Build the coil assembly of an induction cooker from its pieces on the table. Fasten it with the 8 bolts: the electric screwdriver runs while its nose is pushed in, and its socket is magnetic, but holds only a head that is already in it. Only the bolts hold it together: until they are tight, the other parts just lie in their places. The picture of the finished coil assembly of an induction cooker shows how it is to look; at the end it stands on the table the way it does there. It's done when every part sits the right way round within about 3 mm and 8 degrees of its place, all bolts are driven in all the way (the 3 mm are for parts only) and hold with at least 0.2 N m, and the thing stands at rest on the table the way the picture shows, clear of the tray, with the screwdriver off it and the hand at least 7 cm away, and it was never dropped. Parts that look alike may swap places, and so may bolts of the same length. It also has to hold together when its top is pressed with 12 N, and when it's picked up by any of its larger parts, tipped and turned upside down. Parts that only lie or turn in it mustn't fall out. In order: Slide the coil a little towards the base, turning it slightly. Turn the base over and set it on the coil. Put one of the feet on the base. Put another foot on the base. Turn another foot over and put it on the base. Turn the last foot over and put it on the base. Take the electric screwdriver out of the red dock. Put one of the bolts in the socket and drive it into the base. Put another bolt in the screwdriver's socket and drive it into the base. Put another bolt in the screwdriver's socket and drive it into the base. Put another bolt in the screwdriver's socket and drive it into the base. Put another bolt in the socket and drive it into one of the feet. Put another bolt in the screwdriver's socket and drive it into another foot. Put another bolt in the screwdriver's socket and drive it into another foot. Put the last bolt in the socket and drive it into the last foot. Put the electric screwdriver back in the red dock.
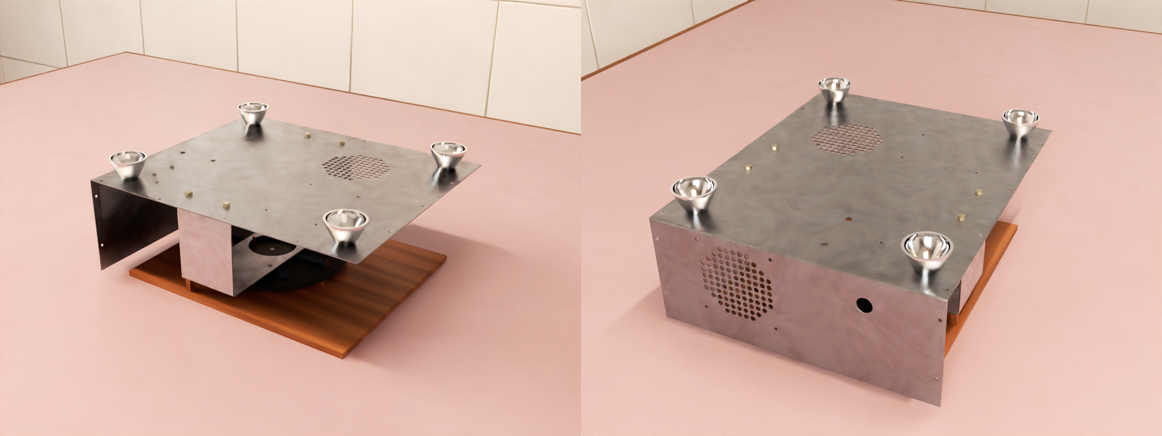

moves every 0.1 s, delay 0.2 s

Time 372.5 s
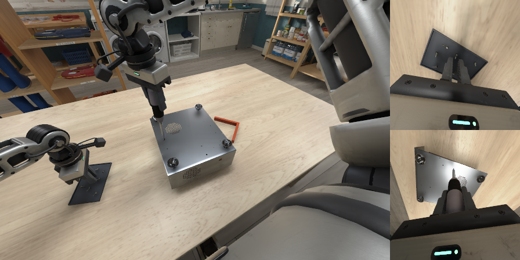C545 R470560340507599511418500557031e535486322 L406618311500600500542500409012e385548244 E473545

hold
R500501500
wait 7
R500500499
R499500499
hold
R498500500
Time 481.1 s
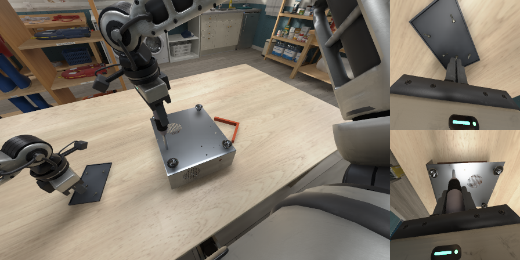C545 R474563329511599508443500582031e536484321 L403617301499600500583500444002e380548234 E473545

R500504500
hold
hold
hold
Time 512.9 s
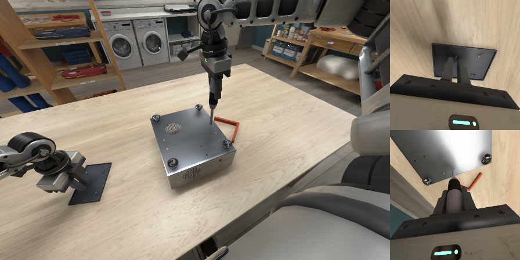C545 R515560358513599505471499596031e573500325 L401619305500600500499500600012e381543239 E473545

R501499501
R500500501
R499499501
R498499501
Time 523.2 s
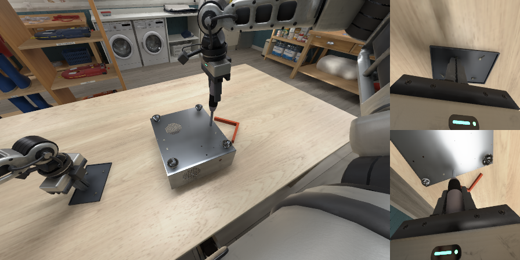C545 R515563358512599505471499596031e573501326 L401622305500600500499500600002e381545239 E473545

L501490500
L501494500
L500498500
hold
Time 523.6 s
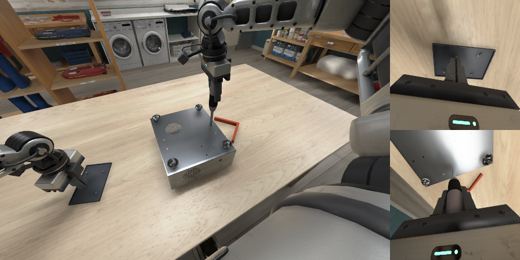C545 R515563358512599504471499596031e573501326 L401617305500600500499500600002e380543239 E473545

R500504500
hold
hold
R500504500
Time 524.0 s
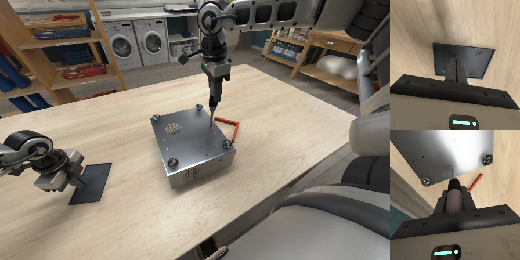C545 R515563358512599504471499596031e573501326 L401617305500600500499500600002e380543239 E473545

hold
hold
R500504499
hold
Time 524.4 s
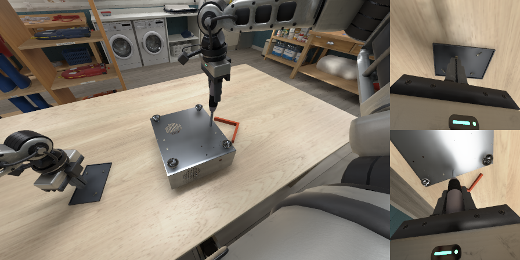C545 R515563358512599504471499596031e573501326 L401617305500600500499500600002e380543239 E473545

hold
R500504500
hold
hold
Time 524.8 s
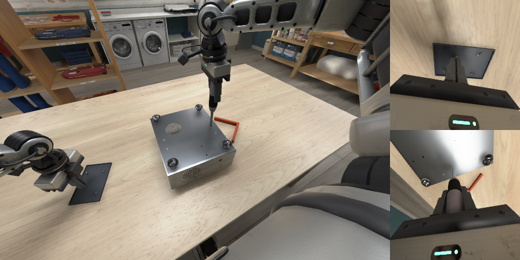C545 R515563358512599505471499596031e573501326 L401617305500600500499500600002e380543239 E473545

hold
hold
hold
hold
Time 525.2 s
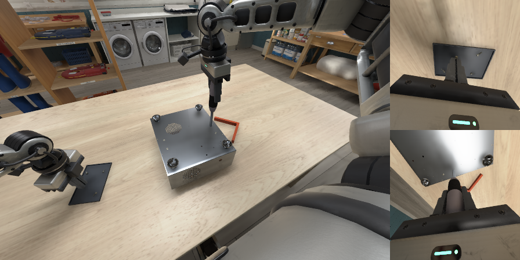C545 R515563358512599505470499595031e573501326 L401617305500600500499500600002e380543239 E473545

hold
hold
hold
hold
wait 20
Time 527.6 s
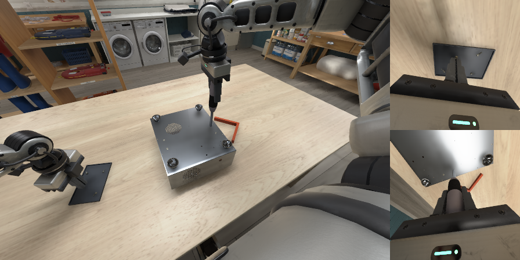C545 R515563358512599505471499596031e573501326 L401617305500600500499500600002e380543239 E473545

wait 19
R500503499
R500500499 L500499500
R500496499 L500498500
R499489498 L500494500500502499500
R498479495499499500500 L501488499501504498500
R495471490500497500500 L503478498503508497500
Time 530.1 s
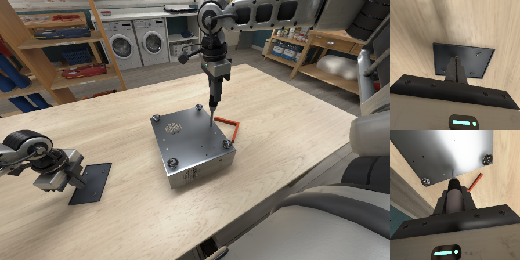C545 R515562358512599505471499596031e573501325 L401616305500600500499500600002e380542238 E473545

R492470485500496500500 L506469498505514495500
R487470479500494500500e494483494 L508462496508520492500
R483471474500493500500 L510458493511525491500
R478473469500492500500 L512459491513528491500
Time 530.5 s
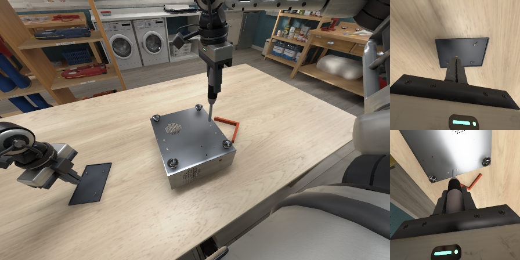C545 R512551353512599504467500594031e573497324 L403605304507600505515494599002e378539234 E473545

R475475467500491500500 L514462491515530491500e493489471
R472477468500491500500 L515467491517530492500
R470478469499491500500 L515471490519530493500
R470480470499490500500 L516475490521530494500
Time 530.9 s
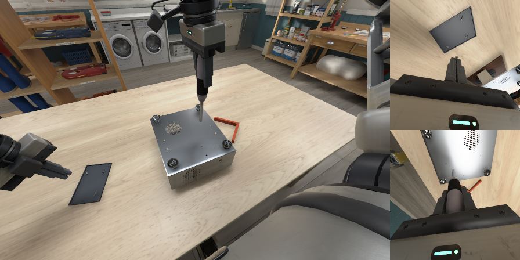C545 R502540339511599506455499589031e568490322 L408588300525595520552470580002e374535222 E473545

R469481471500490501500e474484492 L517477490523529495500
R469483471500491501500 L518479490524528496500
R469484471500491500500 L518481491525526497500
R469486472500491500500 L517484491527525498500
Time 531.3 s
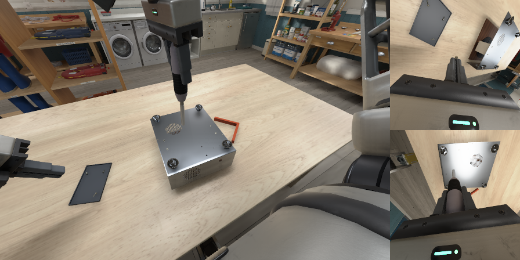C545 R489531326510599507442500582031e557483320 L416577296544583534575445537002e373534209 E473545

R470488472500491501500 L516486491528524500500
R470490472500491501500e471490489 L517487492529522501500
R470491473500491500500 L519489492530521501500
R470493473500490500500 L520492492532519501500
